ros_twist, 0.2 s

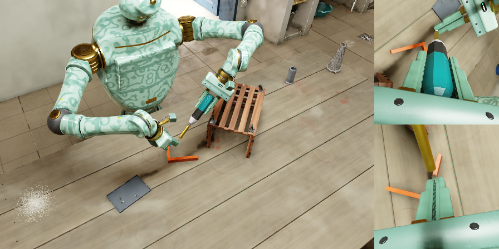R 541 -88 169, 0 60 -80, 100 -1 0, 2. L 542 33 290, -1 -66 -75, -71 -53 47, 29. Base. Camera 1195 -448 1038, -59 37 -72, 53 85 1

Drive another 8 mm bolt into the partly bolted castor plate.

right_twist: {linear: {x: -0.002, y: 0.003, z: 0.006}, angular: {x: 0.00, y: 0.00, z: 0.00}}
right_gripper: {position: 0.000}
left_twist: {linear: {x: -0.002, y: -0.005, z: -0.006}, angular: {x: 0.00, y: 0.00, z: 0.00}}
left_gripper: {position: 0.000}
cmd_vel: {linear: {x: 0.000, y: 0.000}, angular: {z: 0.00}}
